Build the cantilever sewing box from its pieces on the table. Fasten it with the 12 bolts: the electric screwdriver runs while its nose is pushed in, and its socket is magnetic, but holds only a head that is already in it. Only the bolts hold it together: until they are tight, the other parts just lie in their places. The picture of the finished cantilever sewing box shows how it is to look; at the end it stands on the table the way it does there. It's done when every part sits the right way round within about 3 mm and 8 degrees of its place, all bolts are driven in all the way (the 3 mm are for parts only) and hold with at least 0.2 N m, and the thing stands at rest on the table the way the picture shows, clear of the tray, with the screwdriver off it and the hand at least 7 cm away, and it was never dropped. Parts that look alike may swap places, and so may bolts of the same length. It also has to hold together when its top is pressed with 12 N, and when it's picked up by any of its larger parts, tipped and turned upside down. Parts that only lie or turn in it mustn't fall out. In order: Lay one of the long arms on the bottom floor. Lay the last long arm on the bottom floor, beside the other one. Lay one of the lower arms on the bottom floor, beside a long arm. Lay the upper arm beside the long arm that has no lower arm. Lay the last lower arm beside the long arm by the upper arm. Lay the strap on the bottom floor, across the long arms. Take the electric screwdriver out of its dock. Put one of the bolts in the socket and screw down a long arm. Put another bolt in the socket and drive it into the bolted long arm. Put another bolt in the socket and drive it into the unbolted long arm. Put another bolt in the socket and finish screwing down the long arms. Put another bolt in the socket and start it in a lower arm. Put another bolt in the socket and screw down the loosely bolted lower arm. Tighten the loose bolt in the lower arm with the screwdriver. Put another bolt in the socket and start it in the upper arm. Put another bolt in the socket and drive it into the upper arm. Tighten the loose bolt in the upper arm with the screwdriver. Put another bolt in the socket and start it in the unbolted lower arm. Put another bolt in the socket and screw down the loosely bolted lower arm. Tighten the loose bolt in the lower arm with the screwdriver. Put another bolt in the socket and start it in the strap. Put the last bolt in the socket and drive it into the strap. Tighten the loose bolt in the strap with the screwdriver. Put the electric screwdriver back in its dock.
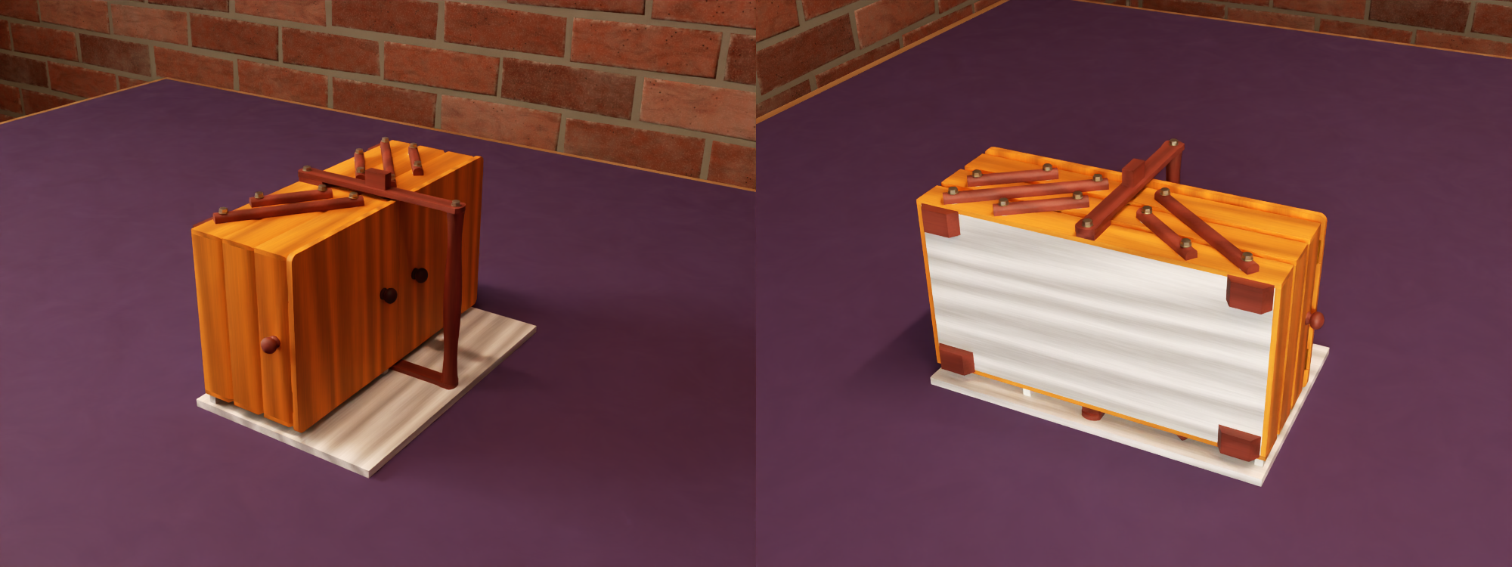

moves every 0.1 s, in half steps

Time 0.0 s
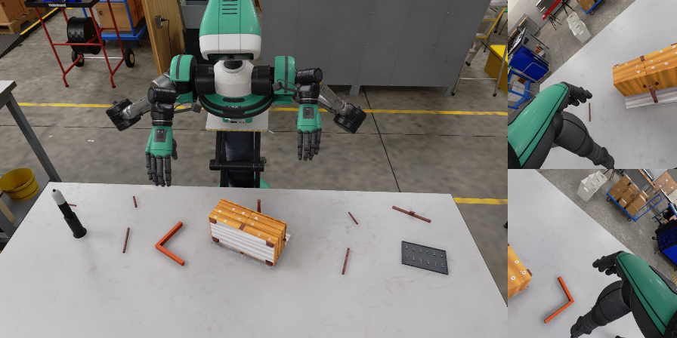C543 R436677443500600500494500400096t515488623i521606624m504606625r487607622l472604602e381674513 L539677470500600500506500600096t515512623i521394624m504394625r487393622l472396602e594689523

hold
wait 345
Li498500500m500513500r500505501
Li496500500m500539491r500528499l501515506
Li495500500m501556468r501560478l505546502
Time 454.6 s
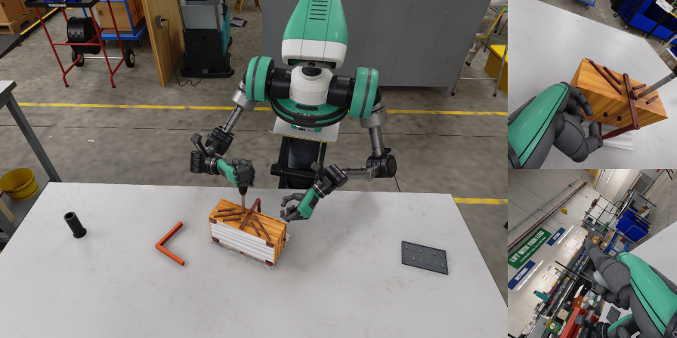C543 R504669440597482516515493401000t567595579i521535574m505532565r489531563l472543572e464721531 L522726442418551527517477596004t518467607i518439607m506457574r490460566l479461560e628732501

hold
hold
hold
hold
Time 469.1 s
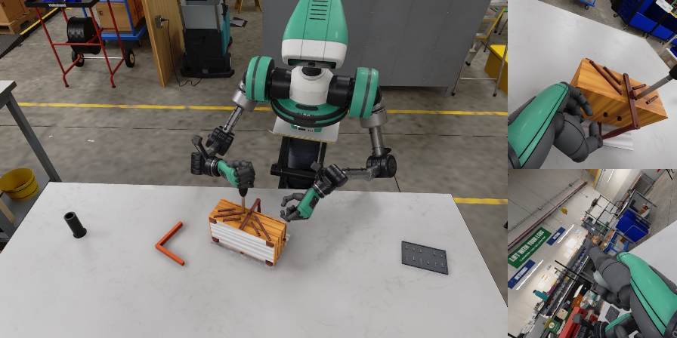C543 R505671440597483516515492401000t567595579i521535573m505531564r489530562l472542572e464722531 L522726442418551527517477596004t518467607i518439607m506457574r490460566l479461560e628732501

hold
hold
hold
hold
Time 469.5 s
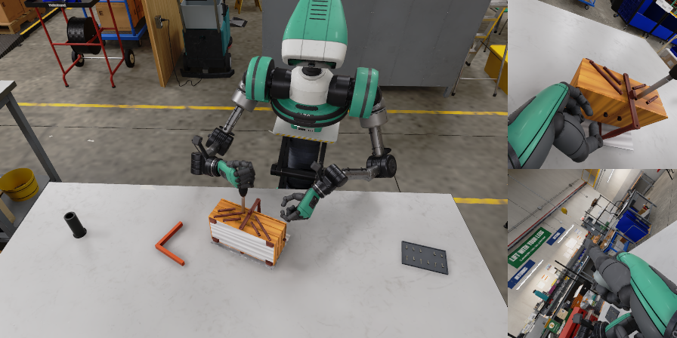C543 R505671440597483516515492401000t567595579i521535573m505531564r489530562l472542572e464722531 L522726442418551527517477596004t518467607i518439607m506457574r490460566l479461560e628732501

hold
hold
hold
hold
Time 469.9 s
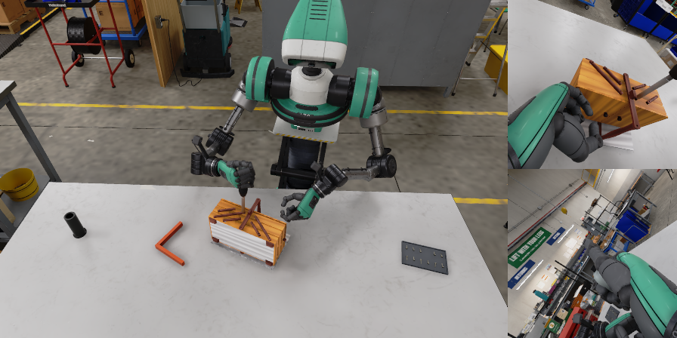C543 R505671440597483516515492401000t567595579i521535573m505531564r489530562l472542572e464722531 L522726442418551527517477596004t518467607i518439607m506457574r490460566l479461560e628732501

hold
hold
hold
hold
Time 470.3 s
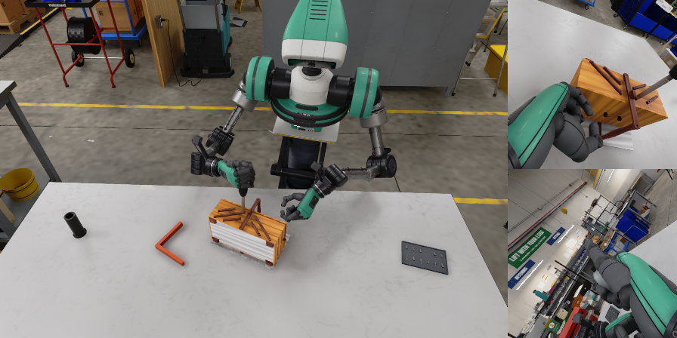C543 R505671440597483516515492401000t567595579i521535573m505531564r489530562l472542572e464722531 L522726442418551527517477596004t518467607i518439607m506457574r490460566l479461560e628732501

hold
hold
hold
hold
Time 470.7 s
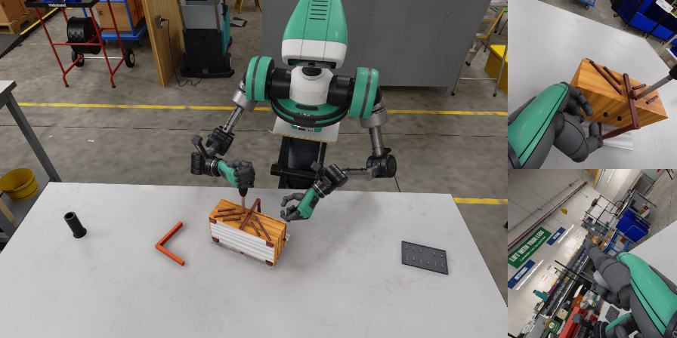C543 R505671440597483516515492401000t567595579i521535573m505531564r489530562l472542572e464722531 L522726442418551527517477596004t518467607i518439607m506457574r490460566l479461560e628732501

hold
hold
hold
hold
